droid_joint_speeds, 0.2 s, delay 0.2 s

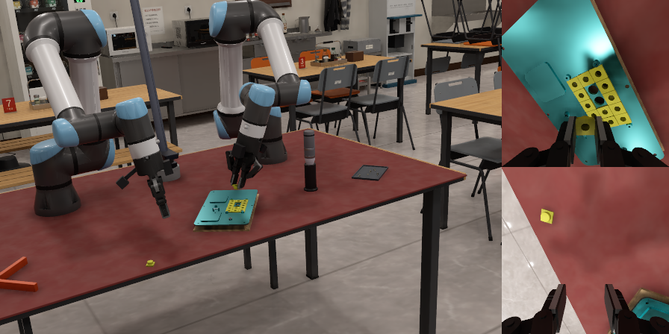R joints 1 12 117 139 82 110, 594 -241 883, 19 14 -97, -94 31 -14, 40. L joints 19 16 109 121 72 133, 481 51 867, -17 -27 -95, 89 37 -27, 19. Camera 1956 -728 1427, -83 47 -30, 50 86 -6

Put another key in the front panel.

[-0.11, 0.35, -0.38, -0.32, 0.24, 0.31, 0.58, 0.26, 0.15, -0.06, 0.16, 0.53, 1.10, 0.85]
